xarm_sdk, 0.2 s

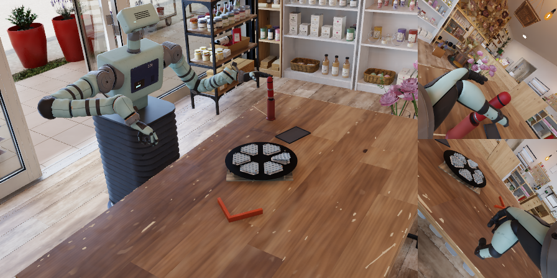R 451 -319 151, 0 1 -100, 98 18 0, 18, tips 14 18 91, 14 60 92, 5 36 62. L 540 418 213, 95 -31 0, -31 -95 6, 81, tips 13 10 103, 18 -87 105, 3 -89 105. Base. Camera 1654 -1322 1007, -58 66 -48, 78 63 -7
right.set_servo_cartesian([451.2, -319.0, 150.9, 179.8, -0.5, 100.4])
right.set_gripper_position(189)
right.move_thumb(13.8, 17.9, 90.7)
right.move_index(14.1, 60.3, 91.8)
right.move_middle(5.4, 36.5, 62.4)
left.set_servo_cartesian([539.6, 418.4, 212.8, 91.0, -86.7, 70.7])
left.set_gripper_position(850)
left.move_thumb(13.2, 10.1, 103.4)
left.move_index(17.6, -87.4, 104.8)
left.move_middle(3.3, -89.4, 105.1)
base.move(0.0, 0.0, 0.0)

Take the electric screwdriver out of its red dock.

right.set_servo_cartesian([451.2, -318.9, 151.0, 179.8, -0.4, 100.4])
right.set_gripper_position(192)
right.move_thumb(13.5, 17.6, 90.5)
right.move_index(14.2, 60.4, 91.7)
right.move_middle(5.4, 36.5, 62.5)
left.set_servo_cartesian([531.9, 420.8, 170.9, 91.9, -86.6, 70.2])
left.set_gripper_position(848)
left.move_thumb(13.7, 9.4, 103.7)
left.move_index(17.7, -88.7, 104.8)
left.move_middle(3.2, -89.7, 105.1)
base.move(0.0, 0.1, 0.0)
